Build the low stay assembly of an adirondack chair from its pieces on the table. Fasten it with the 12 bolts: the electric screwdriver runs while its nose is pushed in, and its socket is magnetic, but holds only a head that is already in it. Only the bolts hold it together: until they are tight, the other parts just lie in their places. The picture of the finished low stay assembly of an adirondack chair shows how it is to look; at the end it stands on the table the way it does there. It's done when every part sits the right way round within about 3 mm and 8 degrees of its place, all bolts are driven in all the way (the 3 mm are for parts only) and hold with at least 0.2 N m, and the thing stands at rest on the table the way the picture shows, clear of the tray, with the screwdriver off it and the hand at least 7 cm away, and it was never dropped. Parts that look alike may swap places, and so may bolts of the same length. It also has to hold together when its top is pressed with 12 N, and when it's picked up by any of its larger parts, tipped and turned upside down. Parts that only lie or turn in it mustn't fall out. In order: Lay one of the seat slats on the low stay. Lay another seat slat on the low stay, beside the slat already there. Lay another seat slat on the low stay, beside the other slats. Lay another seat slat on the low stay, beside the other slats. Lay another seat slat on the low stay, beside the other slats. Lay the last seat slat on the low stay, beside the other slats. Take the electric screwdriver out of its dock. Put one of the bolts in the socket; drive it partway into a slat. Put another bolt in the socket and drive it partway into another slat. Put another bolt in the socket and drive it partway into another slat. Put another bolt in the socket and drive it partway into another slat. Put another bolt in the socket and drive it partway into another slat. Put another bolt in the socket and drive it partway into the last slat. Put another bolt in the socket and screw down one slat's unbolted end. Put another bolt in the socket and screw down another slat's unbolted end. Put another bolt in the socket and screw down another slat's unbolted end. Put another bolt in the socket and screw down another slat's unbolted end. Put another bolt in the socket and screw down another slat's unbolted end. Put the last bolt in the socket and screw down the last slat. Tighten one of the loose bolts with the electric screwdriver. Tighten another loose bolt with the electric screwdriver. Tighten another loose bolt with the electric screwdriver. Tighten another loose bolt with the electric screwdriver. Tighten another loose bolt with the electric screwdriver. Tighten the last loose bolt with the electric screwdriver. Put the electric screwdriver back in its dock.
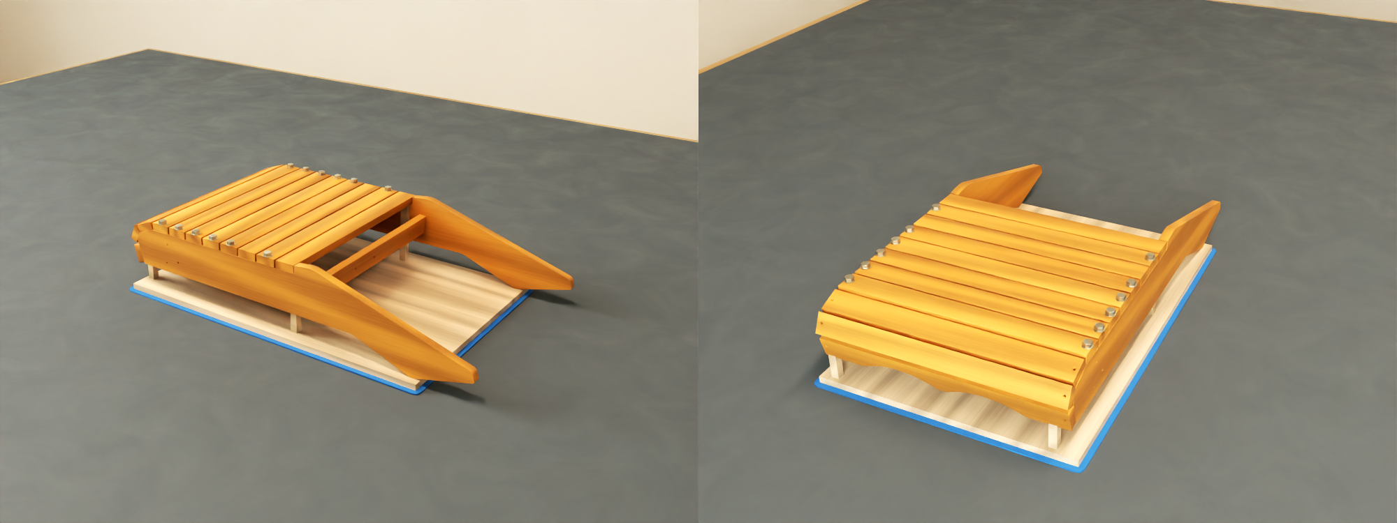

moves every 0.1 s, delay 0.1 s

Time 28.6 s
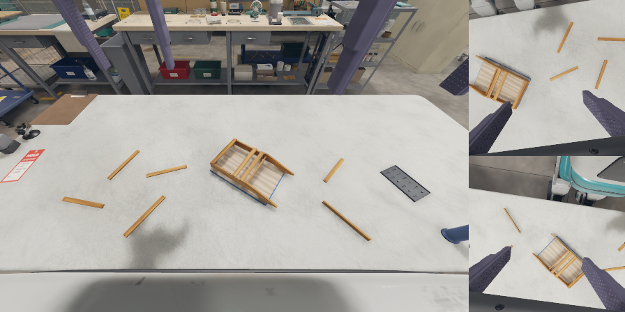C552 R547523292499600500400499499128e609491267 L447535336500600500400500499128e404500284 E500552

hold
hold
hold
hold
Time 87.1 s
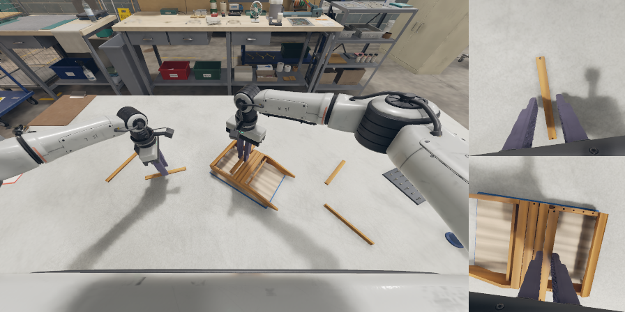C552 R509626344500600501417499556016e568544301 L427639337500600499530499405034e386553277 E500552

hold
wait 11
R499501499
R498502497
R497502496
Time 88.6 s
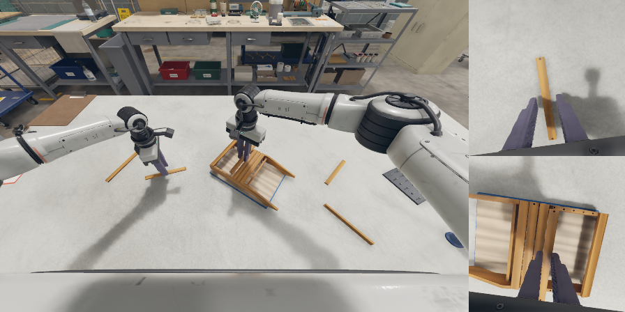C552 R508626344499600501417499556016e568544301 L427639337501600500530499405034e386553277 E500552

R497502497
R498502498
R499503500
R500503500
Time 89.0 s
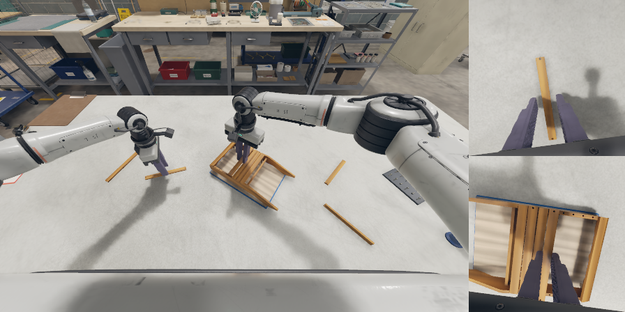C552 R507627343499600501417499556016e567544301 L427639337501600500530499405034e386553277 E500552

R500502500
hold
R500501500
hold
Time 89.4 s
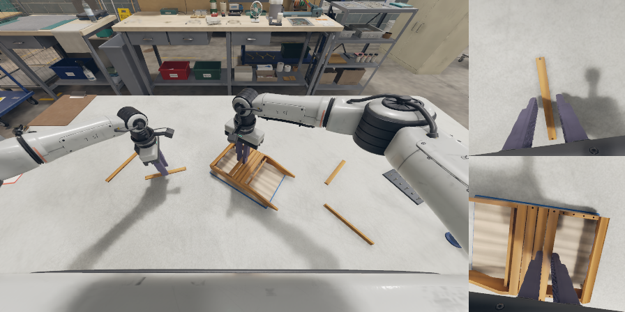C552 R507628343499600501417499556016e567545301 L427639337501600500530499405034e386553277 E500552

R500502500
hold
R500501500
R500501500
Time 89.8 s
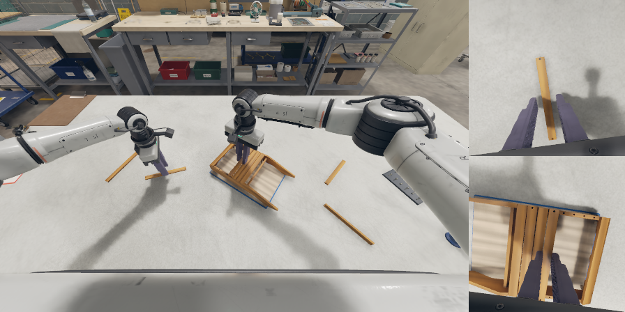C552 R507628343499600501417499556016e567545301 L427639337501600500530500405034e386553277 E500552

R500502500
hold
R500500500
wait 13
R500500500500500500514
R500500500500500500507
hold
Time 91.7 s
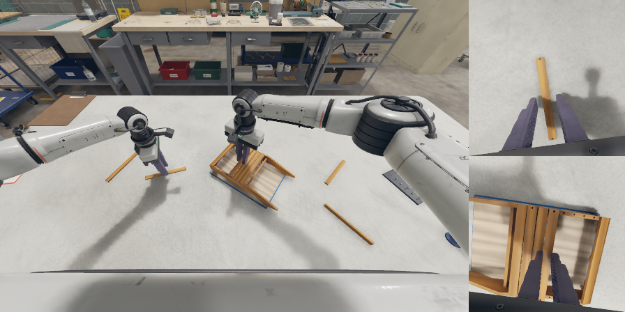C552 R507628343499600501417499556016e567545301 L427639337501600500530499405034e386553277 E500552

hold
hold
hold
hold
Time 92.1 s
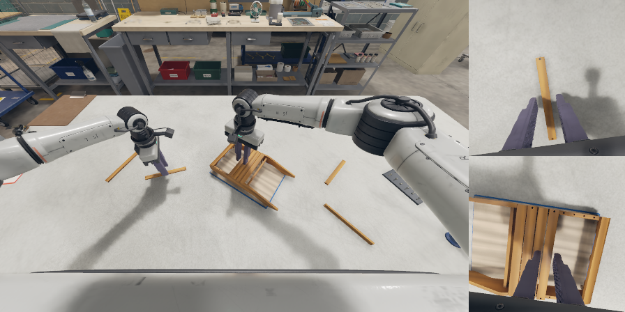C552 R507628343499600501417499556023e567545301 L427639337501600500530499405034e386553277 E500552

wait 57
L500500500500500500492
L501502501499500503500
L502505501498500506500
L503506502498500507500
L504506502498500508500
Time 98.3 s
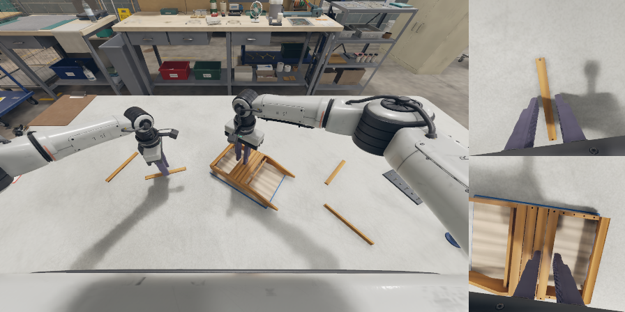C552 R507628343499600501417499556023e567545301 L427640337495600498530499405026e389553279 E500552

L504507501498500509500
L504507501498500508500
L503507501498500506500
L503506501499500504500
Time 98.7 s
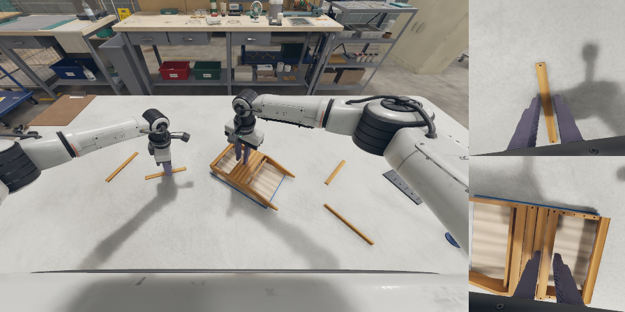C552 R507628343499600501417499556023e567545301 L429643338483598494530500405026e396555285 E500552

L502504500
L501503500
hold
R500500500
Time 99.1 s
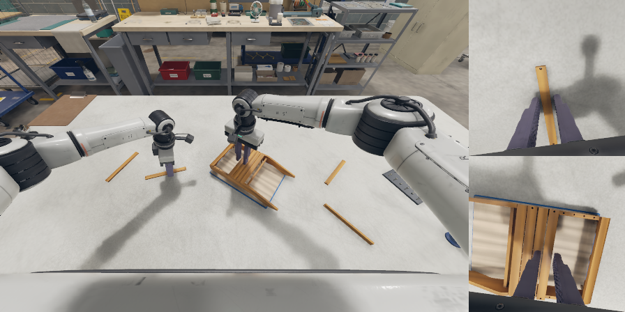C552 R507628343499600501417499556023e567545301 L430644339480598494530500405026e399556287 E500552

L501501500
L501501500500500500486
hold
hold
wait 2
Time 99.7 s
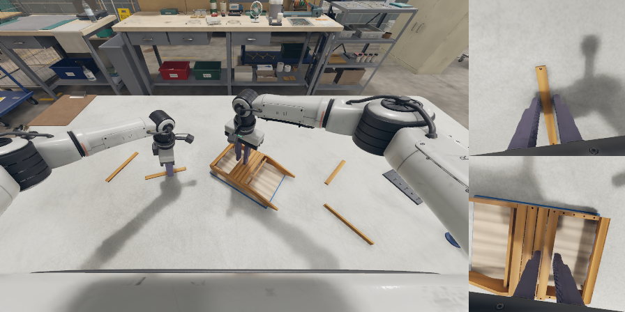C552 R507628343499600501417499556023e567545301 L430644338480598494530500405016e399556287 E500552

hold
hold
L500501500500500500496
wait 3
Le499506497
hold
hold
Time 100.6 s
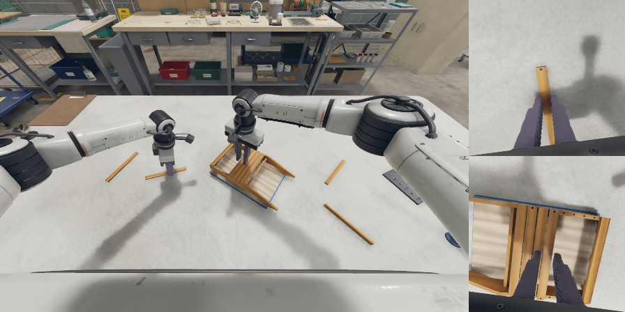C552 R507628343499600501417499556023e567545301 L430644338480598494530500405016e399557286 E500552

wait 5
L500500500
R500498500 L499497500
R500493500500500500504 L500490500500500499500
R500484499500501501500 L504473498500501497500
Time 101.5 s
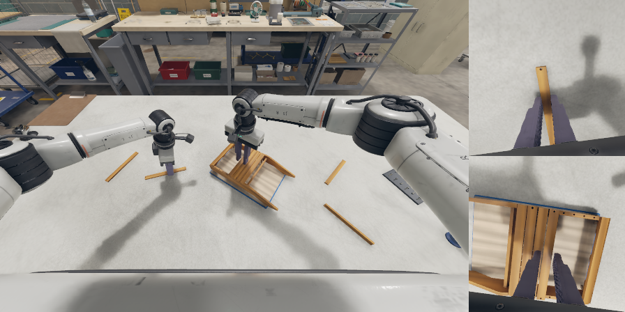C552 R507628343499600501417499556023e567545301 L430644338480598493530500405016e399557286 E500552

R500478496500502503500 L509461495500501494500
R501477490500506510500 L518464491500501489500
R501478485499510517500 L527473487500502484500
R501480483497512520500 L530476485500503482500
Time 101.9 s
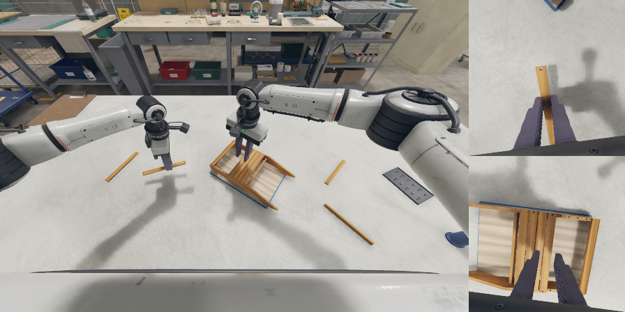C552 R508618340489599501422490562027e581541299 L436629335493600495528497404016e391551282 E500552

R500481482496512520500 L530476485500503482500
R500482482496512520500 L529476486500503481500
R500482482495511520500 L529476486501503481500
R501481482494510520500 L529476486501503482500
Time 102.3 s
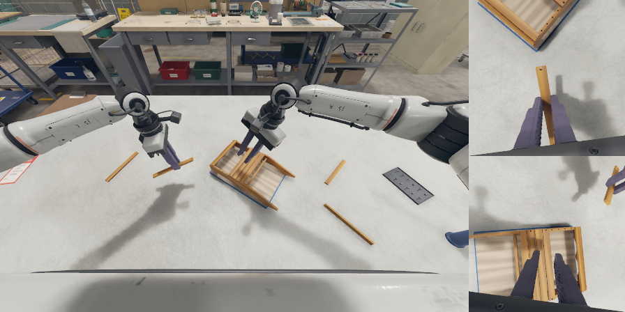C552 R508610333463593501438474574027e596544293 L447619330517598496523492403016e386550277 E500552

R501480482493510520500 L529476485501503482500
R501480483492510520500 L529476485501503481500
R501479483492509520500 L529475486502503481500
R502479482491508520500 L529474486502502482500
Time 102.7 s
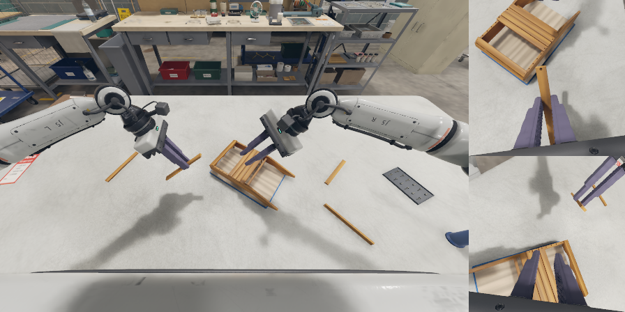C552 R509601325437577501460466585027e611549281 L460608323543590497516489402016e380551271 E500552

R503479482490508520500 L528474485502502482500
R503478482490507520500 L527474485502502481500
R503478482490506521500 L528474486502502481500
R503478482489505521500 L528474486503502482500
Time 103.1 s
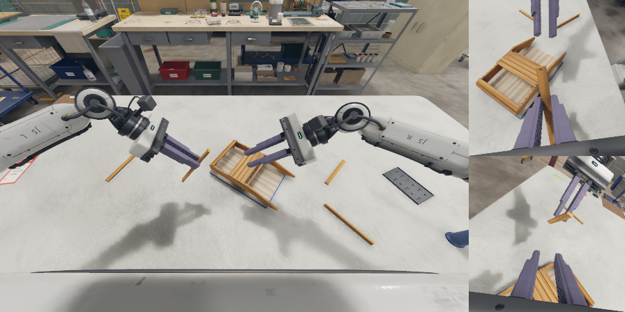C552 R510592317417555501481470594027e622553267 L472596317567575498509489401016e376552264 E500552

R503478482489504520500 L528473486503502482500
R504478483488504520500 L527473485503502482500
R503478482488503520500 L527473485503502482500
R499477482488502520500e504508482 L526472486504501481500
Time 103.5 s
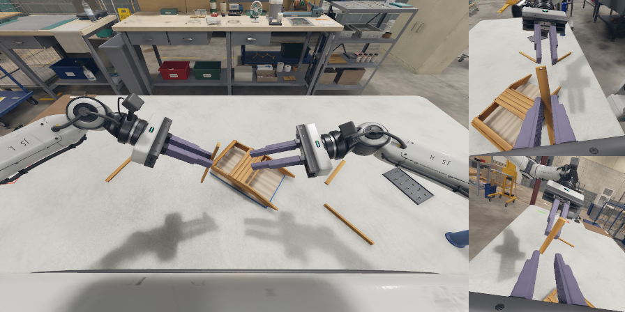C552 R512582309404527501496484599027e627557255 L485585310584554499504492400016e374556260 E500552

R494479484489501519500 L525473487504501482500
R487486490493500513500 L521477488503501485500
R483494495497500506500 L517482490502501488500
R484497499 L511487494501500491500
